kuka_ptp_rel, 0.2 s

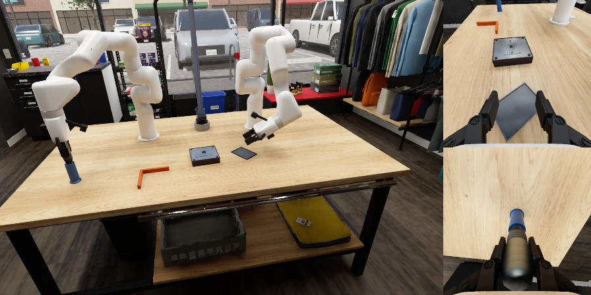R joints -25 9 -11 117 3 53 -136, 465 -619 161, 1 -1 -100, 99 16 1, 36. L joints 0 12 -10 143 65 72 -155, 396 199 88, -9 -87 -48, -100 10 0, 60. Camera 1522 -112 629, -88 14 -45, 17 98 -4

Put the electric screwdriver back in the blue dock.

R: PTP_REL {A1 -0.04, A2 0.23, A3 0.02, A4 -0.24, A5 0.05, A6 0.00, A7 -0.05}
R: GRIP(0.0)
